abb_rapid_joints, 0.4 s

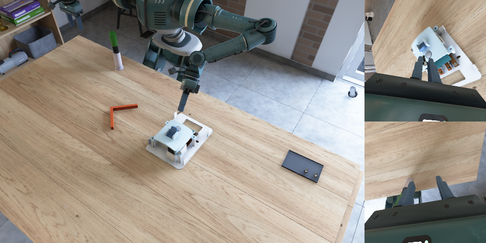R joints 141 75 -123 126 -70 96 49, 329 -310 266, 0 1 -100, 0 -100 -1, 53. L joints 41 97 -56 136 -140 53 6, 421 386 169, 70 12 -71, -56 -52 -64, 13. Torso joints 351. Base. Camera 1105 866 1027, -55 -38 -75, -57 82 0
T_ROB_R: MoveAbsJ [140.6,74.6,-122.7,126.4,-70.3,96.0,49.4], vmax, fine, tool0;
T_ROB_R: g_MoveTo 52.5;
T_ROB_L: MoveAbsJ [41.3,97.0,-55.7,135.8,-140.0,53.1,5.6], vmax, fine, tool0;
T_ROB_L: g_MoveTo 13.0;
Set_torso [351.0];
Set_base [0.0,0.0,0.0];

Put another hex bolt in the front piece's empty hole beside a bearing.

T_ROB_L: MoveAbsJ [49.8,67.5,-52.3,125.4,-143.4,89.1,-18.5], vmax, fine, tool0;
T_ROB_L: g_MoveTo 0.3;
Set_base [0.0,0.2,0.0];
